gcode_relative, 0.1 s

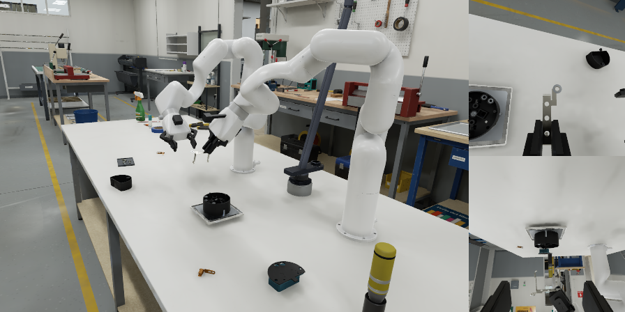R 392 -271 942, 1 83 -56, -100 3 3, 74. L 367 -99 978, 55 -26 -79, 0 -95 31, 9. Camera 909 894 1305, -52 -80 -30, -84 54 3

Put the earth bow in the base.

T1 G91 G1 X-1.3 Y-21.7 Z-6.4 A-2.7 B0.9 C-0.9 S34.2
T2 G91 G1 X0.6 Y18.2 Z-7.7 A5.8 B0.3 C-0.1 S0.0
